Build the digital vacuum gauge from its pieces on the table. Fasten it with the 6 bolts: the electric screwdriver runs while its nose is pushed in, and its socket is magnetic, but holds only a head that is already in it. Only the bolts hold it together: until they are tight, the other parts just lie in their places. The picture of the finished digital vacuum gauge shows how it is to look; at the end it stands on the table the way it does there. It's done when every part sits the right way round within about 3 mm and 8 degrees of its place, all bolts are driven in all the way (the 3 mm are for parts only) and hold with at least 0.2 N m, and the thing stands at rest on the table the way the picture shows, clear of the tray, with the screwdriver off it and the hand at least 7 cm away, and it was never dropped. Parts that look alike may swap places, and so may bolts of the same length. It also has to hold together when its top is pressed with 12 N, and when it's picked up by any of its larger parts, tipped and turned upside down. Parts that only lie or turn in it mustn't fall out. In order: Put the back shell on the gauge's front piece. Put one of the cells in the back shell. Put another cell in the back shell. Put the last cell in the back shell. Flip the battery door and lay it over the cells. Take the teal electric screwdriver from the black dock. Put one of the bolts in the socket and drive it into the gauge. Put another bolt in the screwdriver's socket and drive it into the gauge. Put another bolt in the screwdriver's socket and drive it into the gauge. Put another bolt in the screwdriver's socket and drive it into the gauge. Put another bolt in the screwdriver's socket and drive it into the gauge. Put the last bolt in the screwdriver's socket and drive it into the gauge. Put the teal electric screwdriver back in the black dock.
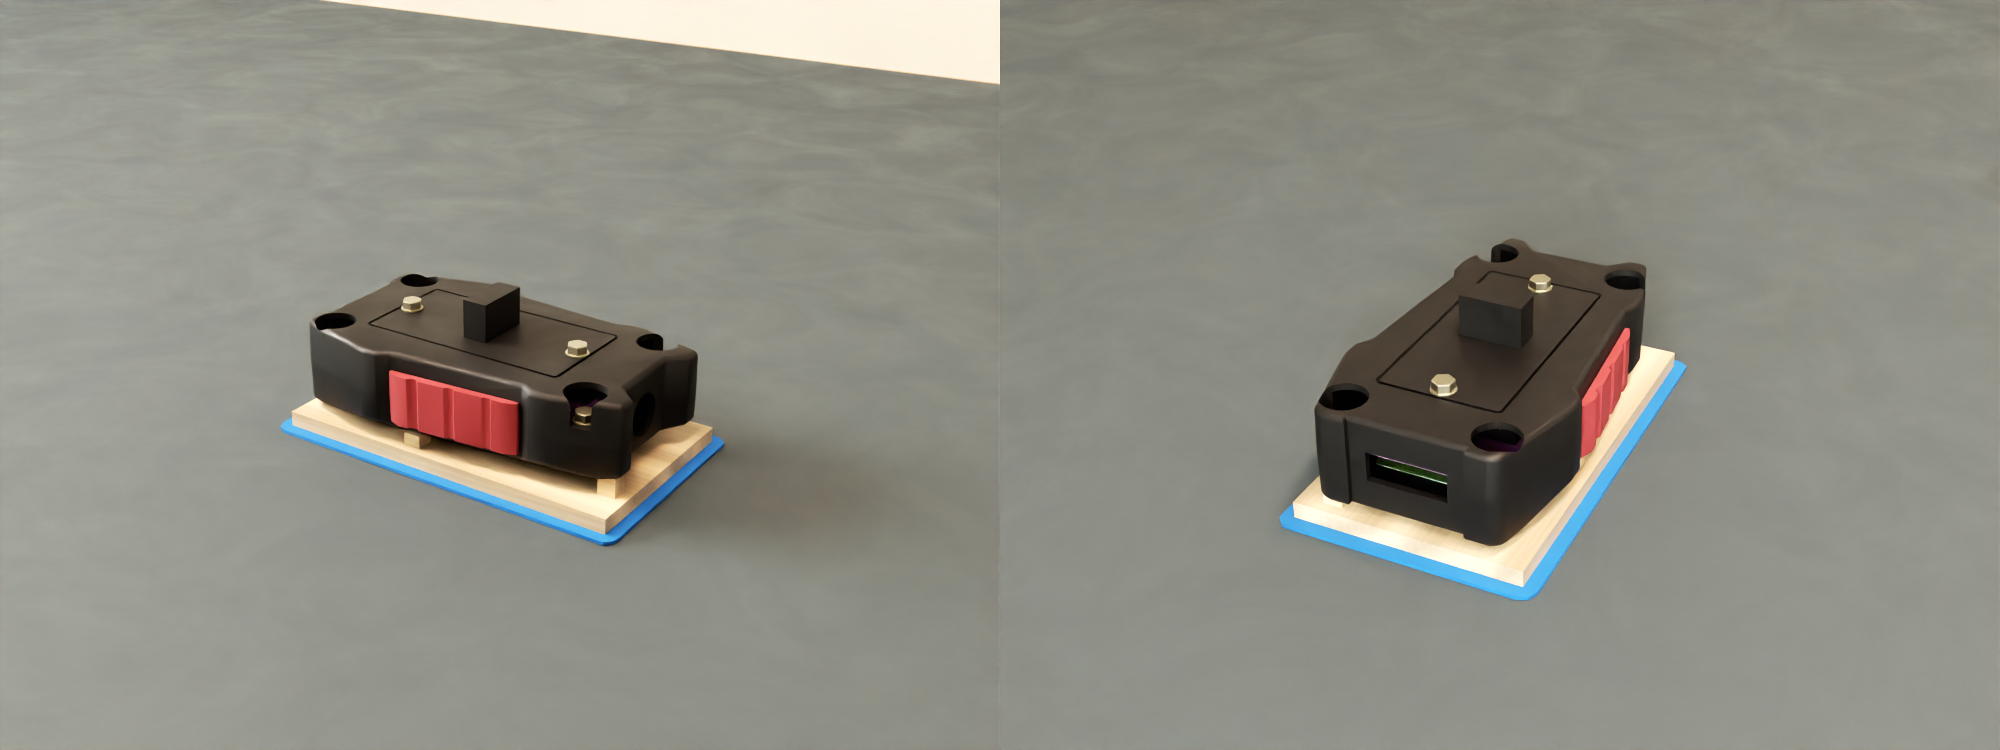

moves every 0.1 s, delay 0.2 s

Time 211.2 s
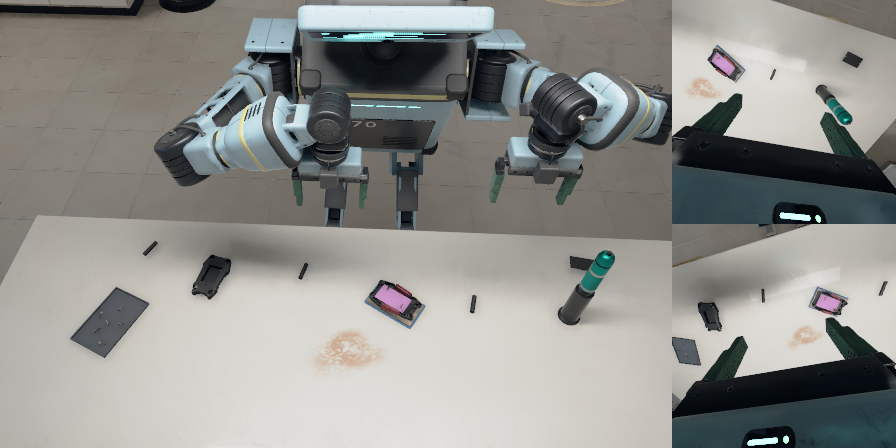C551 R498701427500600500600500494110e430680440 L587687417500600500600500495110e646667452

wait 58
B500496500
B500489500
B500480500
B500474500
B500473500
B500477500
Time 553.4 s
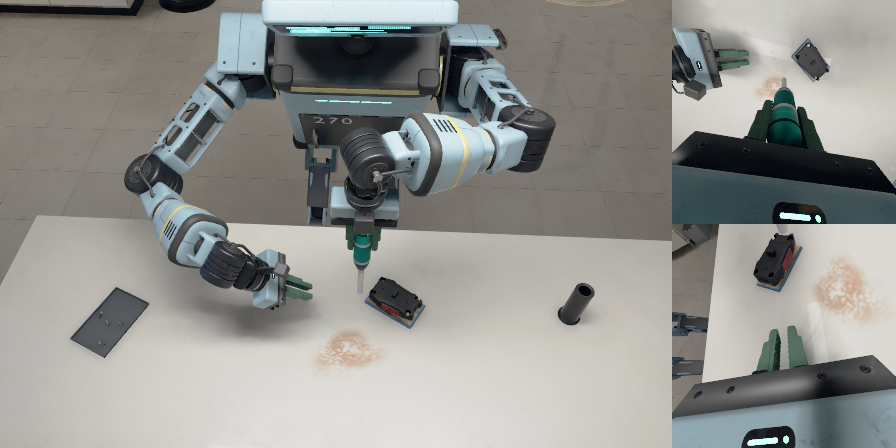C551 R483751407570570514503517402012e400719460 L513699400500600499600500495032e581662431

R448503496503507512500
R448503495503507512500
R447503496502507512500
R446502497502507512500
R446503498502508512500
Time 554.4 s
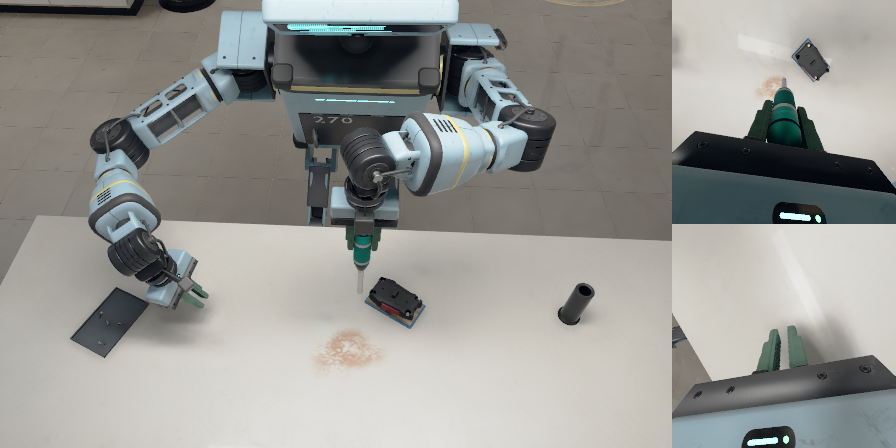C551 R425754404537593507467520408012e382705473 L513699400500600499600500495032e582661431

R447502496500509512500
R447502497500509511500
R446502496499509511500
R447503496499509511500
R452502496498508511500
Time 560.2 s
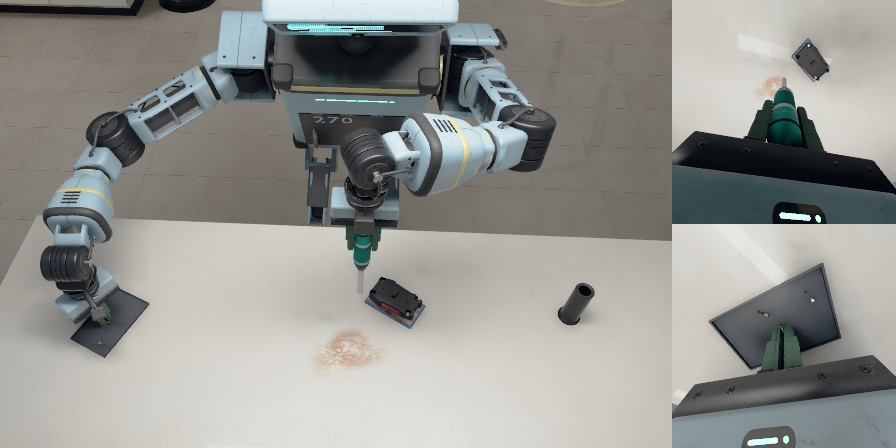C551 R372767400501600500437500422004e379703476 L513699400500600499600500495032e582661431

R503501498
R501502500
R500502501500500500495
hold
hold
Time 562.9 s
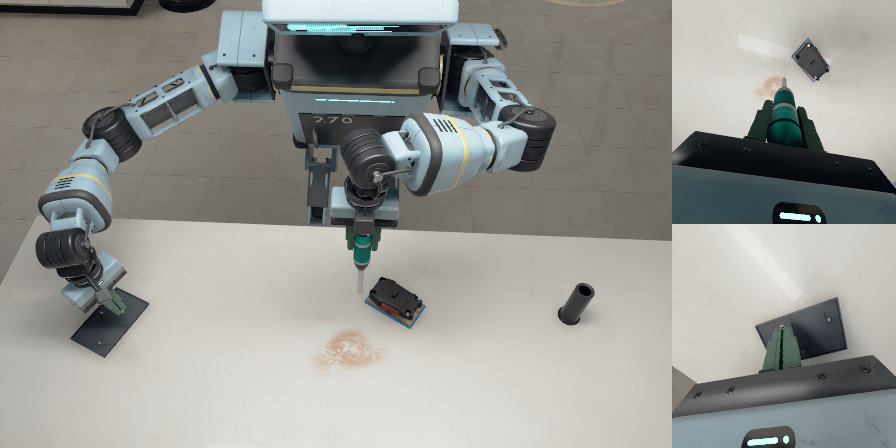C551 R387753399519598499444510417002e378700477 L513699400500600499600500495032e582661431

R555498501497494482500
R555499501496494482500
R555499502496494482500
R555498502496494483500
R555498502495494483500e505513498
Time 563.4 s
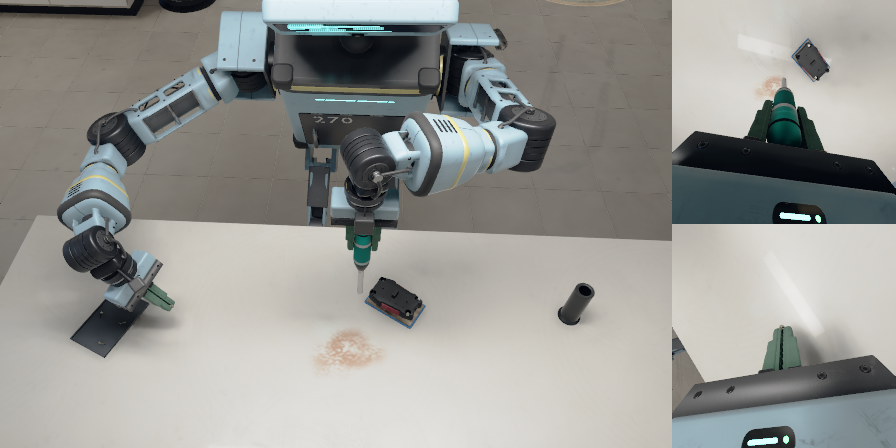C551 R415751399549587497460520411002e379705477 L513699400500600499600500495032e581661431

R554497502494495482500
R553496502494495482500
R553496501494495483500
R554497501494496483500
R554496501493497483500
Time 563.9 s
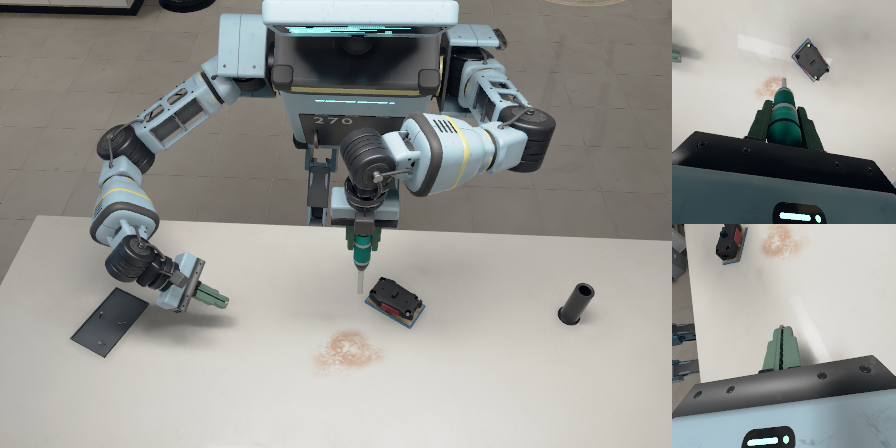C551 R445749400574567496476521405002e383713476 L513699400500600499600500495032e581662431

R552497501493497483500
R551497501493497483500
R551497501493497482500
R551496502492498483500
R551495502492499483500
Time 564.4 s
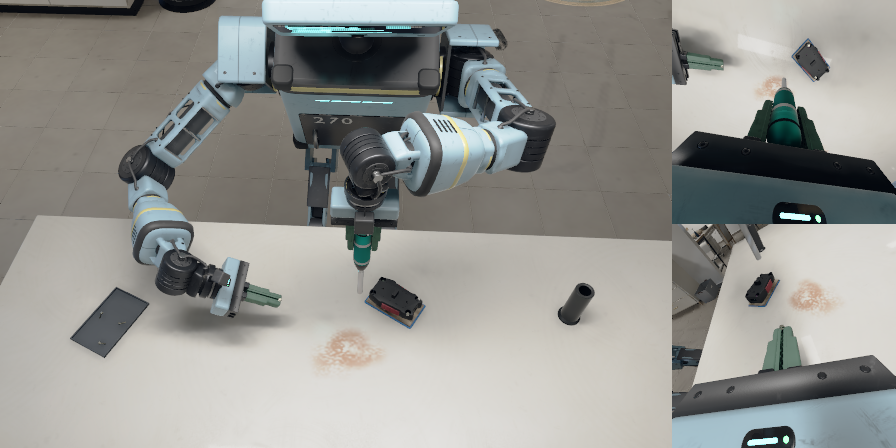C551 R471748400590543495488515402002e392726473 L513699400500600499600500495032e581662431

R550494501493499484500
R548495500494499487500
R543497500495499490500
R534498500497500494500
R524499500499500497500e515503495
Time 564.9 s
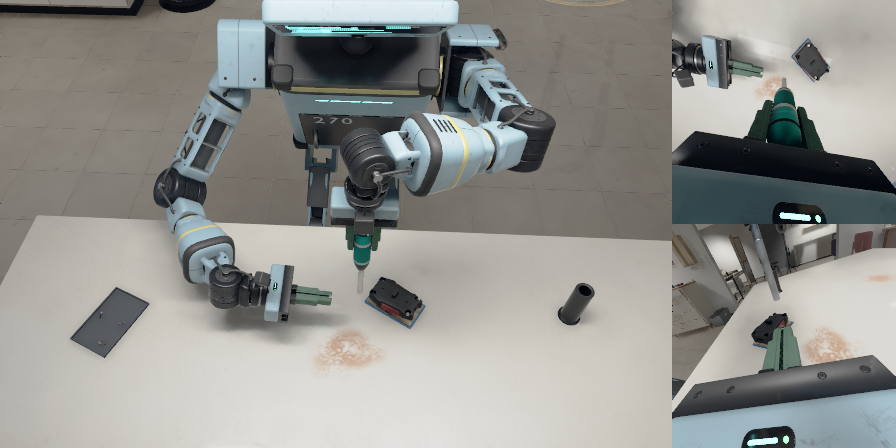C551 R498745400599513495494504400002e409741471 L513699400500600499600500495032e581662431

R516500500
R510500500
hold
hold
hold
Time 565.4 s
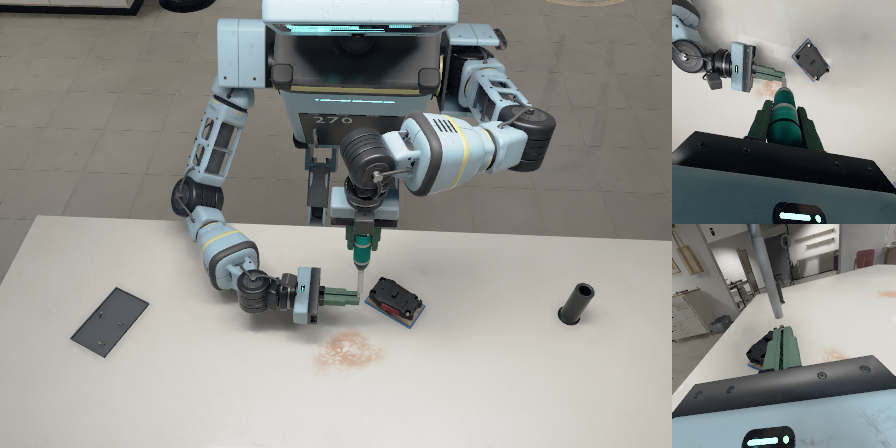C551 R512745400600505495495500400002e417743468 L513699400500600499600500495032e581662431

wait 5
R500499500
R500498500
R500497500
R501495500
R501494500
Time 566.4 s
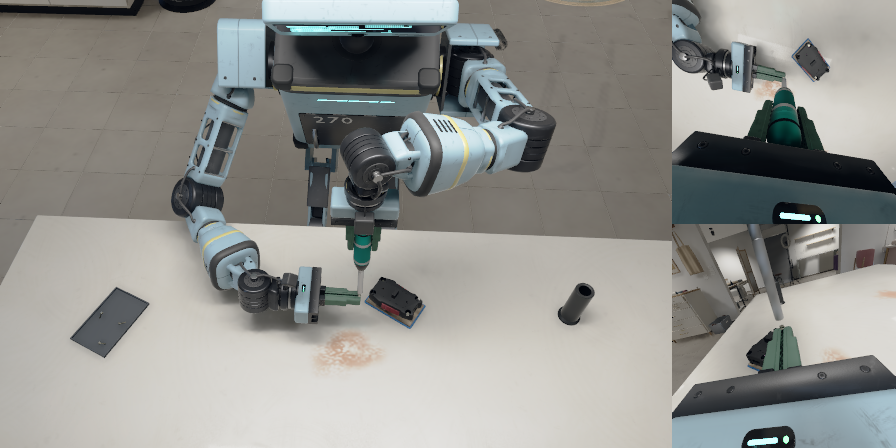C551 R513744400600505495495500400002e417743468 L513699400500600499600500495032e581662431

R501495500
R500497500
R500497500
R500496500
R500495500
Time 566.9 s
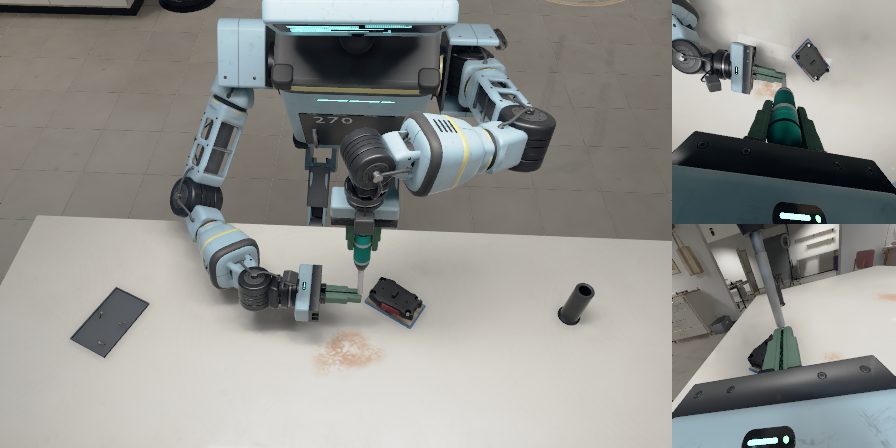C551 R513742400600505495495500400002e417743467 L513699400500600499600500495032e581662431

R500494500
R501493500
R501493500
hold
R500497500
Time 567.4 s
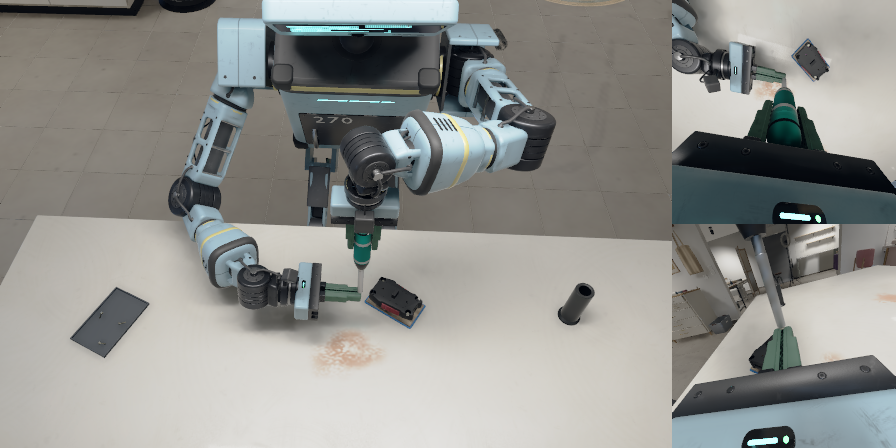C551 R513741400600506495495500400002e416742467 L513698400500600499600500495032e581661431

R500501500
R500503500
hold
hold
hold
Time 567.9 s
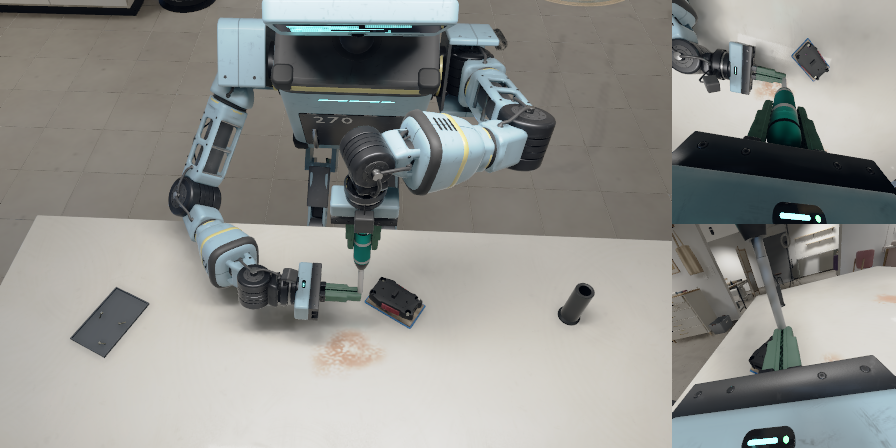C551 R513741400600505495495500400002e416742467 L513699400500600499600500495032e581661431

hold
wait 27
R500500500500500499514
hold
R500500501500500500500
hold
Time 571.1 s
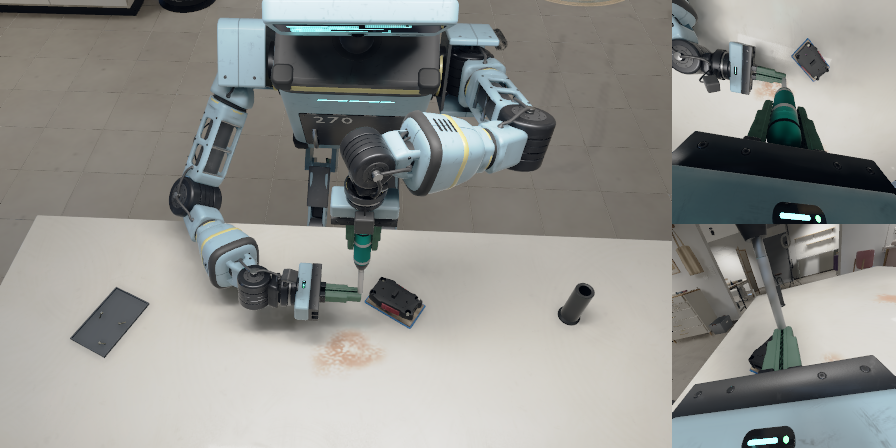C551 R513741400600505495495500400008e417742467 L513699400500600500600500495032e581661431

hold
R500501500
R500503500
R499506500
R499510500
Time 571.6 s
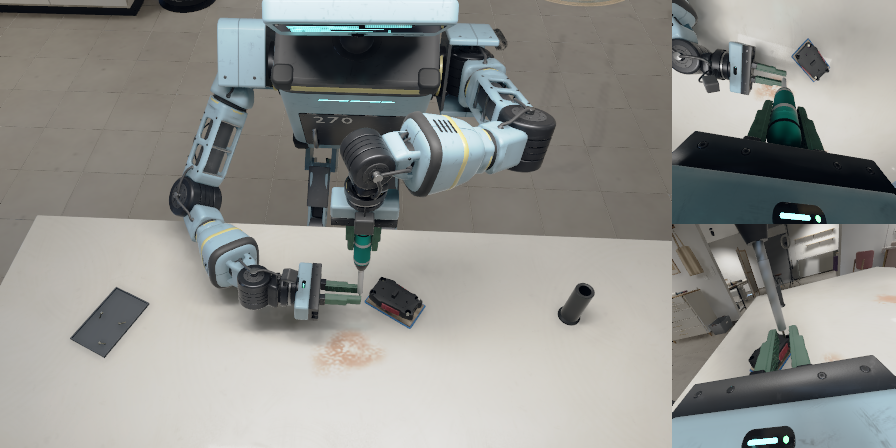C551 R513741400600505495495500400016e416742467 L513699400500600499600500495032e581662431

R499513500 L502500501
R501514502500499502493 L506502502
R508514507499497507500 L514506504
R518512511499494511485 L523509507
R529509516499490516500 L534513510
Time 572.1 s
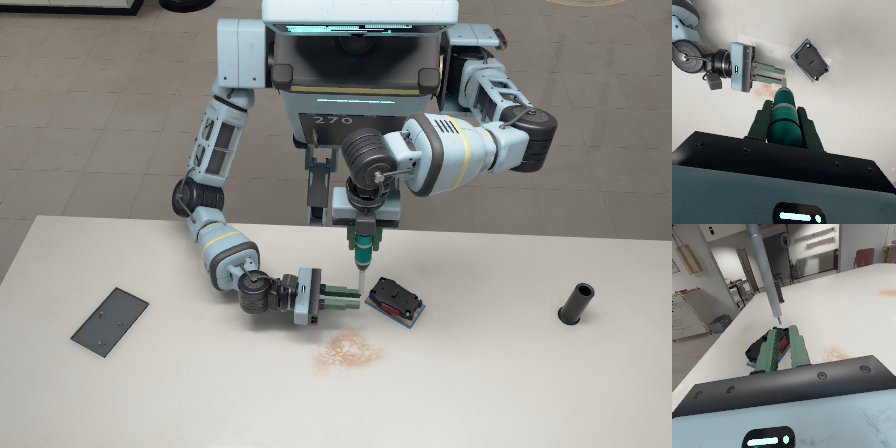C551 R513746400600506495495500400015e418744468 L514700400500600499600500495032e583662431

R534508519498488520500 L542515512
R533506517498489520500 L544518512e545510512
R528505514498490517500e518476474 L541518511
R520503511499492512500 L535517510
R513499507499495508500 L527513508
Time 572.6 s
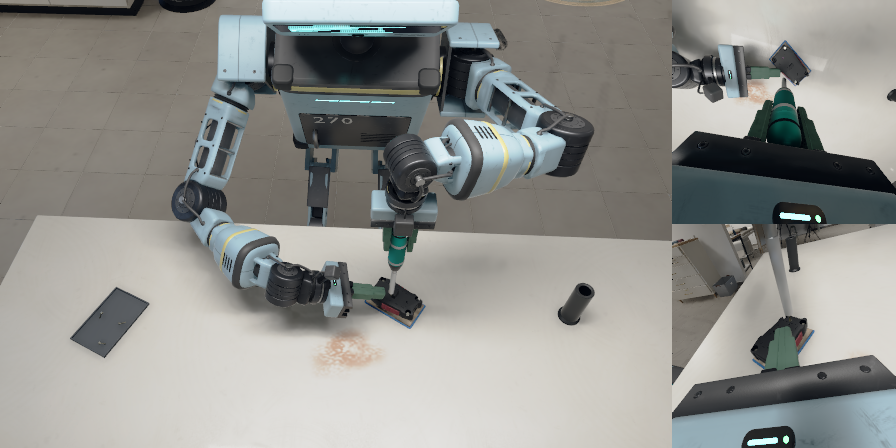C551 R527752408593535511513499401000e422735457 L532708405499600499600500495032e603667434

L518513506
L511506503
R499500500
hold
L500499500
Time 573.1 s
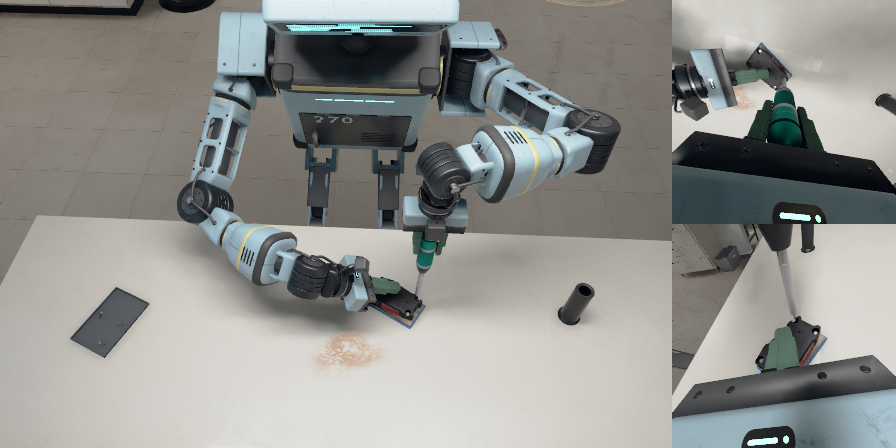C551 R534752411587547518521500402000e427729451 L545715409500600499600500495032e616671439

hold
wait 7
L500501500
L500503500
L500504500
L500504500
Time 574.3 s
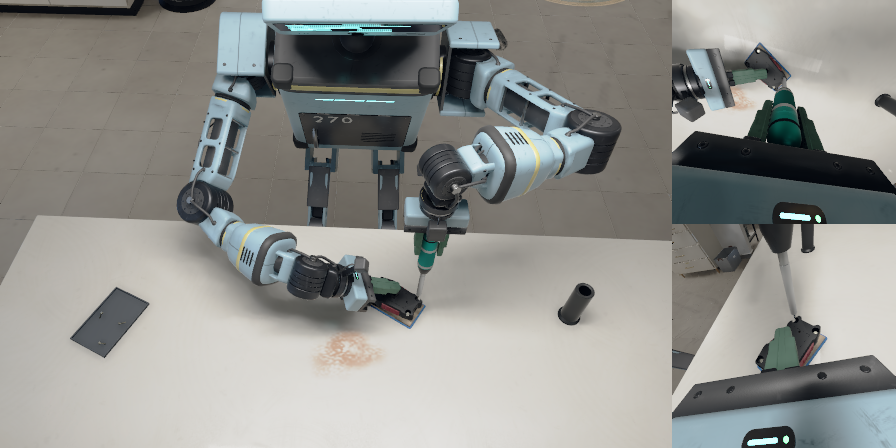C551 R534752411587546518521500402000e427729451 L546716409500600499600500495032e616671439

L500504500
L500504500
L500503500
L500502500
L500502500
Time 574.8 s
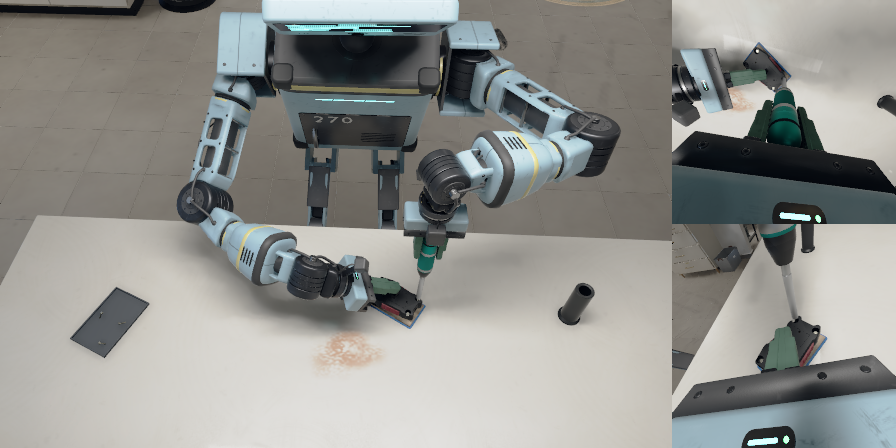C551 R534752411587546518521500402000e427729451 L546719409500600499600500495032e616673439

L500503500
L499503500
L500499500
hold
hold
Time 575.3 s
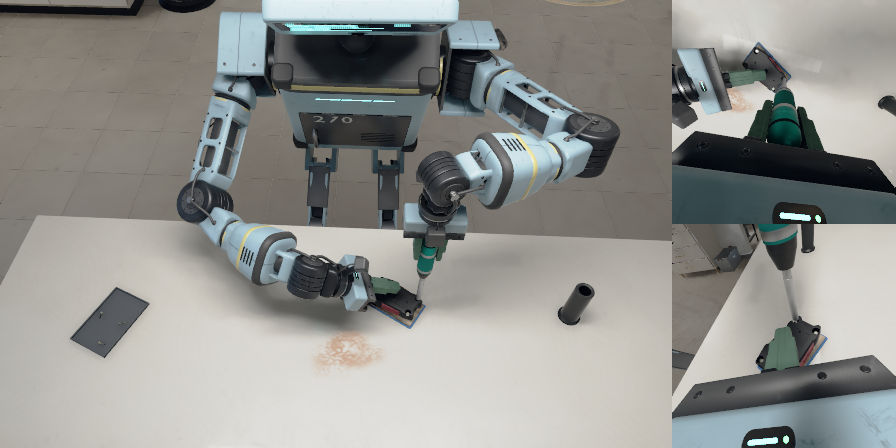C551 R534752411587546518521500402000e427729451 L546720409500600499600500495032e616673439

hold
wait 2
L499499500
L499500500
L498500500
hold
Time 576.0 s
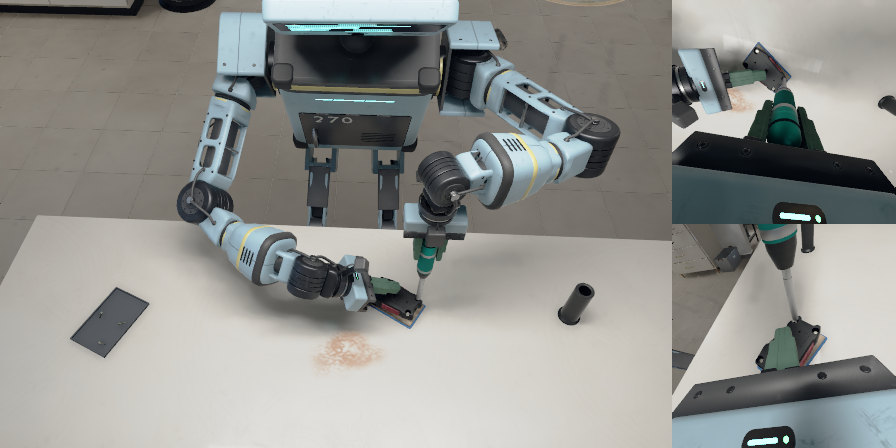C551 R534752411587546518521500402000e427729451 L546719409500600499600500495032e616673439

L499500500
L500500499
L500501499
L500501501
hold
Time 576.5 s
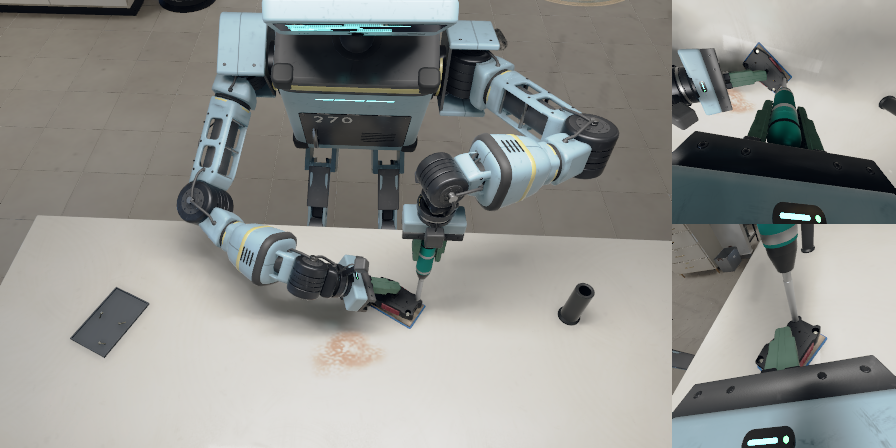C551 R534752411587546518521500402000e427729451 L545720408500600500600500495032e616674439

L500500500
L500501500
L500501500
L500500500
hold
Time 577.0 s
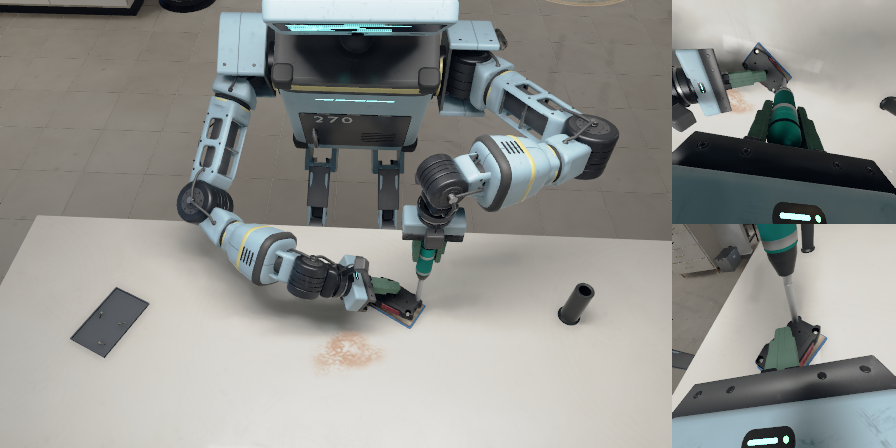C551 R534752411587546518521500402000e427729451 L545721409500600499600500495032e616674439

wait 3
Le497534496
hold
R500501500 L501502499
R500503500 L500503500
R500505500 L500503500
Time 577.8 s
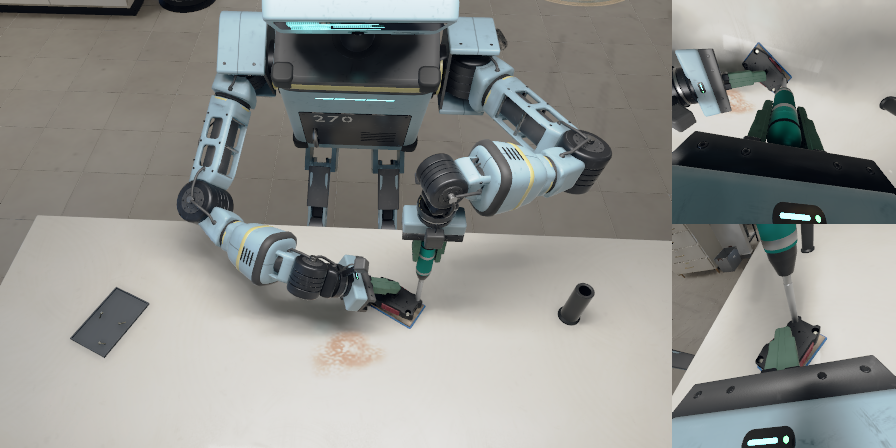C551 R534752411587546518521500402000e427729451 L545721409500600499600500495032e615683437

R500506500 L500504500
R500506500 L500504500
R500506500 L500504500
R500507500 L500504500
R500508500
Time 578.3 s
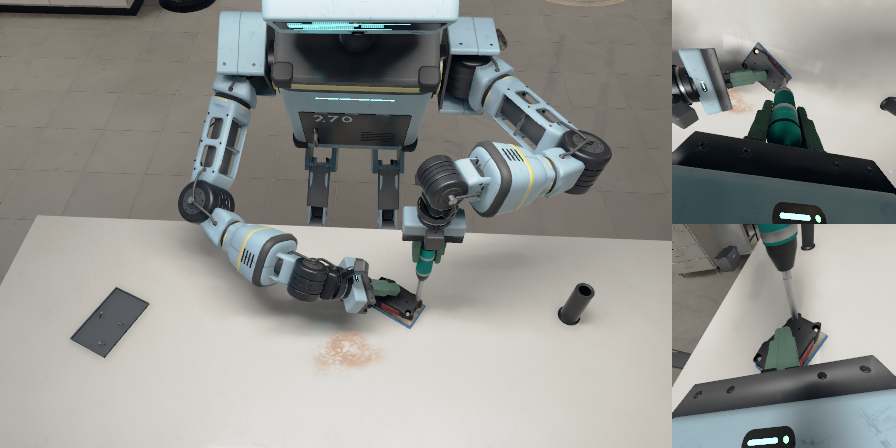C551 R534754411587546518521500402000e428730452 L545722409500600499600500495032e615683438

L500505499
R499507500
hold
hold
L500504500
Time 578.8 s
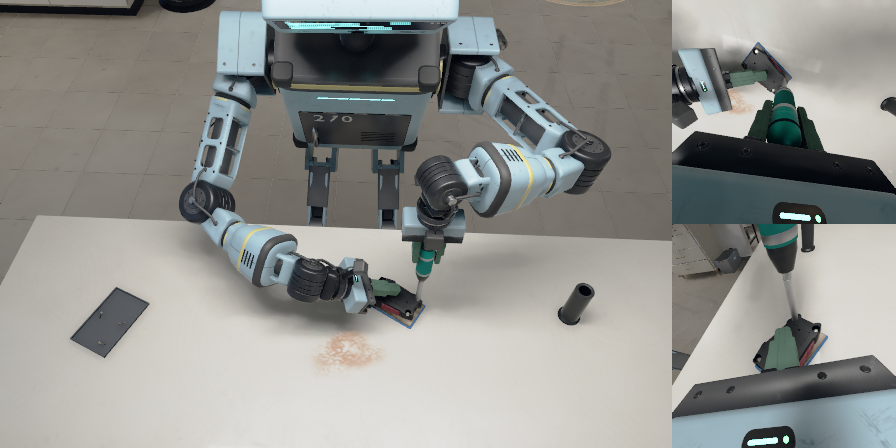C551 R534754411587545518521499402000e428730452 L545722409500600499600500495032e615683437

L500505500
hold
hold
hold
L500505499
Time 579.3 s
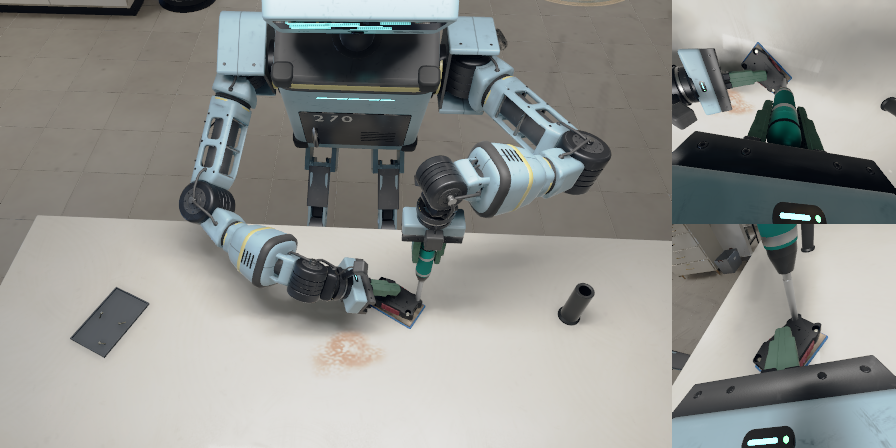C551 R534754411587545518521499402000e428731452 L545722409500600499600500495032e615684438

hold
hold
hold
hold
L500505500
